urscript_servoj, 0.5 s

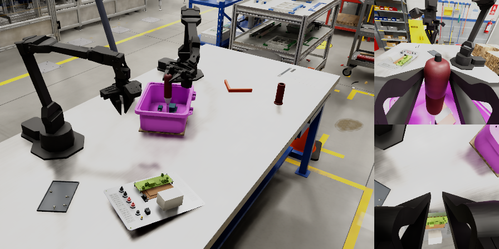R joints 22 -13 108 0 84 40, 333 -359 203, 2 0 -100, 30 95 1, 18. L joints 51 21 92 95 41 71, 323 -68 223, -6 -97 -24, -100 6 1, 35. Camera 1162 -1195 852, -47 72 -52, 83 56 3
servoj([0.3879, -0.2227, 1.8852, -0.0026, 1.4594, 0.6935]) # right
rq_move(185) # right
servoj([0.8908, 0.3603, 1.6089, 1.6632, 0.7224, 1.2407]) # left
rq_move(120) # left

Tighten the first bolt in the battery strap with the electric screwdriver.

servoj([0.8903, 0.3580, 1.6242, 1.6905, 0.7218, 1.2116]) # left
rq_move(159) # left
